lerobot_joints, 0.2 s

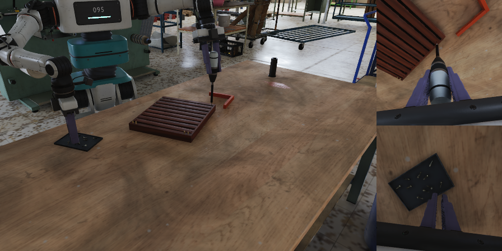R joints 69 31 -71 64 -109 90 -61, 578 -247 45, 0 0 -100, 100 4 0, 11. L joints 106 57 -104 92 -93 73 -144, 577 341 205, 33 0 -94, 0 100 0, 37. Torso joints 339. Base. Camera 1524 -322 559, -77 44 -47, 49 87 0
{"right_j1.pos": 69.5, "right_j2.pos": 30.7, "right_j3.pos": -70.9, "right_j4.pos": 64.5, "right_j5.pos": -109.3, "right_j6.pos": 89.7, "right_j7.pos": -61.2, "right_grip.pos": 8, "left_j1.pos": 105.8, "left_j2.pos": 56.8, "left_j3.pos": -103.7, "left_j4.pos": 91.6, "left_j5.pos": -92.8, "left_j6.pos": 73.4, "left_j7.pos": -144.5, "left_grip.pos": 29, "t1.pos": 338.8, "forward.pos": 0.0, "left.pos": 0.0, "turn_left.pos": 0.0}

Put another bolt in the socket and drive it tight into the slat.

{"right_j1.pos": 69.8, "right_j2.pos": 29.9, "right_j3.pos": -71.9, "right_j4.pos": 64.7, "right_j5.pos": -110.6, "right_j6.pos": 90.2, "right_j7.pos": -59.9, "right_grip.pos": 8, "left_j1.pos": 105.9, "left_j2.pos": 57.2, "left_j3.pos": -103.7, "left_j4.pos": 92.1, "left_j5.pos": -93.0, "left_j6.pos": 73.4, "left_j7.pos": -144.4, "left_grip.pos": 0, "t1.pos": 339.0, "forward.pos": 0.0, "left.pos": 0.0, "turn_left.pos": 0.0}
